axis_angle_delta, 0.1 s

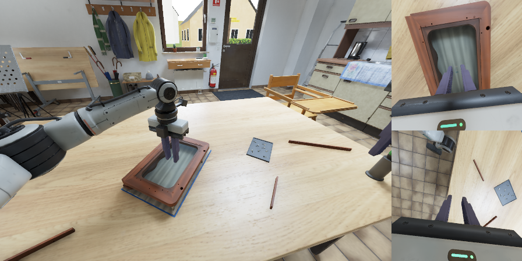R 369 -400 238, 0 0 -100, 95 30 -1, 30. L 553 91 58, 0 0 -100, -42 -91 0, 25. Base. Camera 159 0 438, 84 0 -55, 0 -100 0

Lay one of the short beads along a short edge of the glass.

left position: 0.0 0.0 0.7
base: 0.0 0.0 0.0
